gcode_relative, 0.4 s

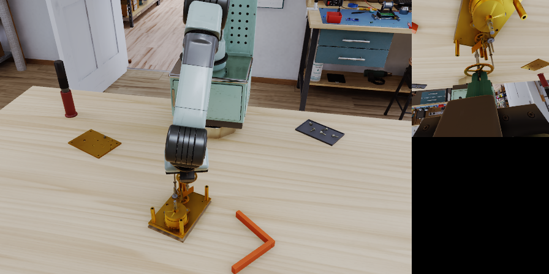R 460 17 153, -60 -17 -78, 27 -96 0, 3. Camera 1126 196 719, -81 -16 -56, -19 98 0

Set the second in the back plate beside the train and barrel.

G91 G1 X0.1 Y2.1 Z-46.8 A-0.2 B-0.1 C-0.3 S0.0
